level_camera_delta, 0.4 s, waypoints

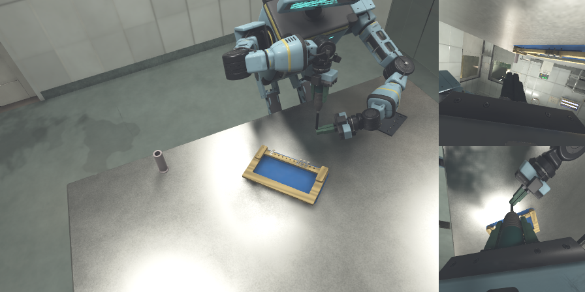R 278 936 1030, 0 99 -17, 77 -10 -63, 36. L 288 1100 1003, -97 23 2, -2 0 -100, 2. Base. Camera 1197, -9 75 66, 99 12 0

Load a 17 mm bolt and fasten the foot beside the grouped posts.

R500499485511508498464 L500500500500500500499 B500500500
